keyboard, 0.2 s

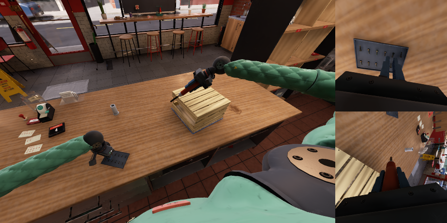R 129 430 602, -70 72 5, -71 -70 4, 31. L -362 729 307, 0 100 0, -97 0 26, 9. Base. Head -21 46. Camera 1522, 0 72 69, 100 0 0

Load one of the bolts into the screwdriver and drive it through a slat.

R> d5 s1 x10
